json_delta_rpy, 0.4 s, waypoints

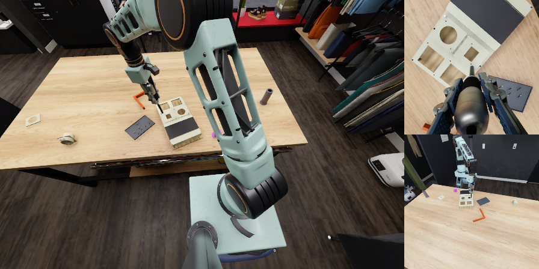R 499 316 943, 0 -8 -100, -96 26 -2, 31. Base. Camera -13 129 1428, 50 -5 -87, -9 -100 0

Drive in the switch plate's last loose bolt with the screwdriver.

{"arm": {"position": {"x": 4.8, "y": 4.8, "z": -3.2}, "rotation": {"roll": 4.0, "pitch": 0.2, "yaw": 0.5}, "grip": 0.14}, "base": {"forward": 0.0, "left": 0.1, "turn_left": 0.0}}
